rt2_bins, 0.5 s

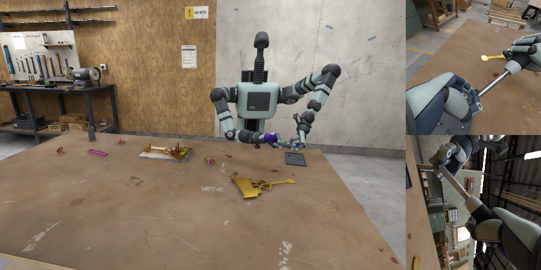R 613 36 117, 75 49 -45, -2 69 72, 0, tips 30 54 86, 17 30 59, 4 30 59, -8 26 55. L 499 106 70, 5 -78 -62, -85 -37 38, 0, tips 14 -32 90, 16 -43 92, 5 -38 52, -9 -36 47. Base. Camera 1568 -277 526, -94 -6 -34, -6 100 0

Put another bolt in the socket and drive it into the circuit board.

0 126 126 127 128 128 128 255 128 128 128 128 128 128 128 128 128 128 128 128 128 128 128 128 128 128 255 128 128 128 128 128 128 128 128 128 128 128 128 128 128 128
